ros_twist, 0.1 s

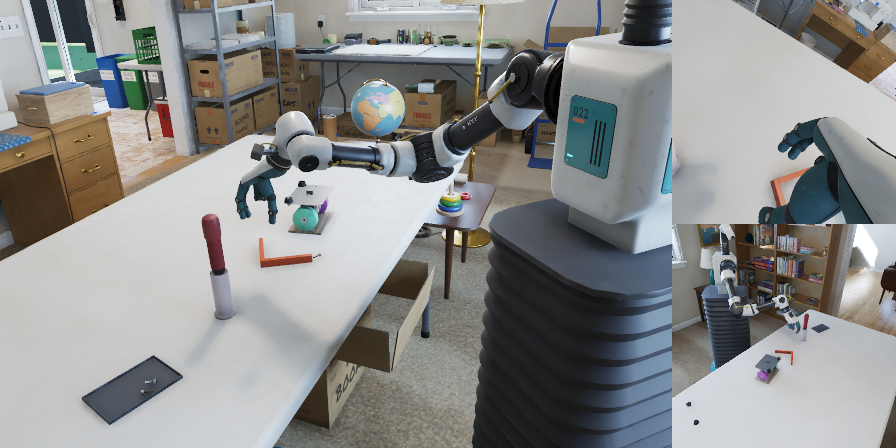R 470 -542 172, 7 11 -99, 58 -82 -5, 64, tips 15 7 125, 24 86 126, 6 86 126, -10 40 66, -21 39 59. Base. Camera 699 590 682, -31 -85 -43, -93 36 -4

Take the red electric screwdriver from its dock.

twist: {linear: {x: 0.141, y: 0.086, z: 0.136}, angular: {x: -0.07, y: -0.16, z: 0.90}}
gripper: {position: 0.064}
thumb: {thumb_x: 0.000, thumb_y: 0.000, thumb_z: 0.000}
index: {index_x: 0.000, index_y: 0.000, index_z: 0.000}
middle: {middle_x: 0.000, middle_y: 0.000, middle_z: 0.000}
ring: {ring_x: 0.000, ring_y: 0.000, ring_z: 0.000}
little: {little_x: 0.000, little_y: 0.000, little_z: 0.000}
cmd_vel: {linear: {x: 0.000, y: 0.000}, angular: {z: 0.00}}
